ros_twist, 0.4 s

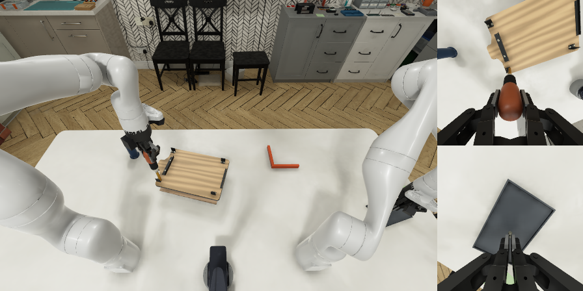R 230 -724 804, 0 0 -100, 69 73 0, 2. L 332 239 1028, -3 0 -100, -57 -82 2, 34. Camera -84 -1 1581, 63 -1 -77, -1 -100 0

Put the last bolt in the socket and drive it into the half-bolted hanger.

right_twist: {linear: {x: 0.000, y: 0.000, z: 0.000}, angular: {x: 0.00, y: 0.00, z: 0.00}}
right_gripper: {position: 0.000}
left_twist: {linear: {x: 0.000, y: 0.000, z: 0.008}, angular: {x: 0.00, y: 0.00, z: 0.00}}
left_gripper: {position: 0.000}
